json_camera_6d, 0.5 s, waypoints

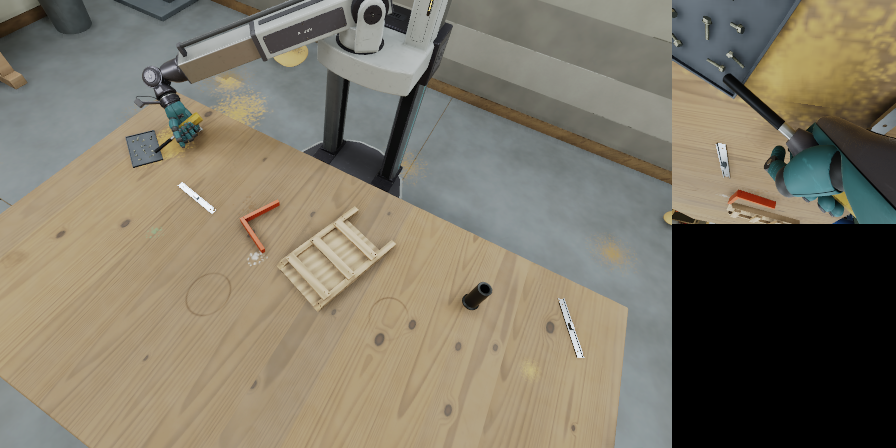R -487 -269 1178, 48 74 -48, 15 47 87, 0, tips 36 64 103, 19 31 73, 5 28 74, -8 26 68, -20 27 69. Base. Camera 943, 7 -54 -84
{"arm": {"position": [-0.487, -0.269, 1.178], "rotation": [-0.864, 0.489, -0.116, 0.148, 0.468, 0.871], "gripper": 0.000, "thumb": [0.036, 0.064, 0.103], "index": [0.019, 0.031, 0.073], "middle": [0.005, 0.028, 0.074], "ring": [-0.008, 0.026, 0.068], "little": [-0.020, 0.027, 0.069]}, "base": [0.000, 0.000, 0.000]}

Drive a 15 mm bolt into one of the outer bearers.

{"arm": {"position": [-0.490, -0.264, 1.180], "rotation": [-0.865, 0.488, -0.115, 0.146, 0.464, 0.874], "gripper": 0.000, "thumb": [0.035, 0.066, 0.102], "index": [0.020, 0.030, 0.067], "middle": [0.005, 0.028, 0.074], "ring": [-0.009, 0.029, 0.056], "little": [-0.018, 0.027, 0.052]}, "base": [0.000, 0.000, 0.000]}
